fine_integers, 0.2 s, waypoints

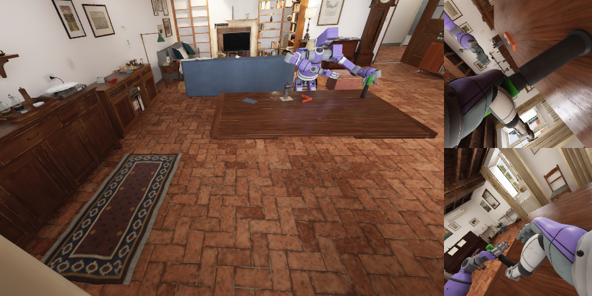R 550 49 996, -20 95 -26, 98 20 0, 70, tips 15 4 124, 21 89 125, 4 90 125, -13 90 121. L 656 356 915, 98 -16 -13, 18 98 9, 96, tips 15 12 123, 21 -105 124, 4 -106 125, -13 -107 122. Base. Camera 2595 -940 1571, -80 -9 -59, -7 100 -5
55036,4907,99629,-12248,-15077,-9411,7015,1478,437,12423,2129,8937,12505,380,8967,12488,-1259,9006,12140,65561,35553,91514,2210,16910,-520,9600,1528,1211,12270,2108,-10538,12434,381,-10632,12544,-1278,-10686,12195,0,0,0

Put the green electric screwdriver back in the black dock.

55124,4930,99631,-12253,-15080,-9402,7036,1481,428,12422,2134,8954,12505,384,8985,12489,-1254,9035,12137,64780,35754,91616,2231,16966,-508,9600,1532,1303,12246,2117,-10575,12421,351,-10612,12543,-1286,-10695,12194,-16,9,0
